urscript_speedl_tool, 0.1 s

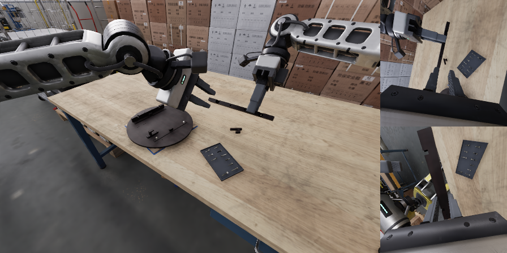R 169 224 339, -35 78 -52, 50 62 60, 23. L 43 186 333, 67 63 39, -37 74 -56, 24. Base. Head -13 40. Camera 466, 0 64 77, 100 0 0

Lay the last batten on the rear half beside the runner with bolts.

speedl(in_tool([0.055, -0.071, 0.037, 0.11, -0.02, -0.23]), a=5) # right
rq_move(224) # right
speedl(in_tool([0.000, 0.000, 0.000, 0.00, 0.00, 0.00]), a=5) # left
rq_move(200) # left
set_base([0.000, 0.000, 0.00])
set_head([0.00, 0.00])
